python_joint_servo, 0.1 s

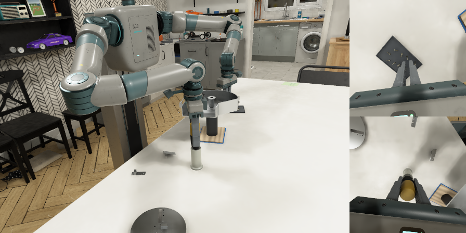R joints 63 50 -71 112 -107 94 21, 549 -278 119, 0 0 -100, -61 79 0, 36. L joints 82 51 -116 123 -113 67 64, 453 265 39, 0 0 -100, -25 -97 0, 11. Torso joints 741. Base. Camera 925 -927 563, -52 74 -42, 83 55 -8
right.servo_j([1.093, 0.873, -1.246, 1.951, -1.875, 1.633, 0.366])
right.gripper.move(0.036)
left.servo_j([1.438, 0.896, -2.024, 2.154, -1.974, 1.169, 1.112])
left.gripper.move(0.011)
torso.move(0.741)
base.move(0.000, 0.000, 0.000)

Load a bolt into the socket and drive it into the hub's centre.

right.servo_j([1.092, 0.873, -1.245, 1.951, -1.874, 1.630, 0.365])
right.gripper.move(0.000)
left.servo_j([1.436, 0.895, -2.025, 2.150, -1.974, 1.167, 1.107])
